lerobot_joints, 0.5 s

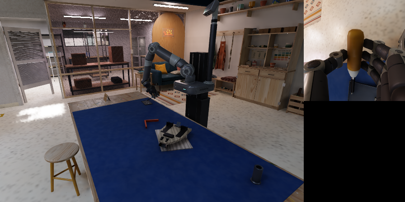R joints 51 52 -11 112 -76 48 -87, 109 -499 87, -65 -31 -70, 9 88 -47, 28, tips 0 -26 175, 30 26 177, 0 26 178, -30 26 178. Torso joints 813. Base. Camera 1134 1188 690, -47 -82 -33, -86 50 -2
{"j1.pos": 50.9, "j2.pos": 52.5, "j3.pos": -11.5, "j4.pos": 112.5, "j5.pos": -76.1, "j6.pos": 48.4, "j7.pos": -87.2, "grip.pos": 19, "thumb_x.pos": 0.0, "thumb_y.pos": -26.2, "thumb_z.pos": 174.7, "index_x.pos": 30.3, "index_y.pos": 25.7, "index_z.pos": 177.3, "middle_x.pos": 0.0, "middle_y.pos": 25.6, "middle_z.pos": 177.6, "ring_x.pos": -30.3, "ring_y.pos": 25.5, "ring_z.pos": 177.9, "t1.pos": 812.5, "forward.pos": 0.0, "left.pos": 0.0, "turn_left.pos": 0.0}

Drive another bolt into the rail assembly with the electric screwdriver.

{"j1.pos": 50.6, "j2.pos": 53.5, "j3.pos": -9.5, "j4.pos": 108.3, "j5.pos": -71.7, "j6.pos": 53.5, "j7.pos": -91.2, "grip.pos": 9, "thumb_x.pos": 0.0, "thumb_y.pos": -3.8, "thumb_z.pos": 166.3, "index_x.pos": 30.3, "index_y.pos": 13.6, "index_z.pos": 174.0, "middle_x.pos": 0.0, "middle_y.pos": 11.6, "middle_z.pos": 172.8, "ring_x.pos": -30.3, "ring_y.pos": 12.0, "ring_z.pos": 173.3, "t1.pos": 812.6, "forward.pos": 0.0, "left.pos": 0.0, "turn_left.pos": 0.0}
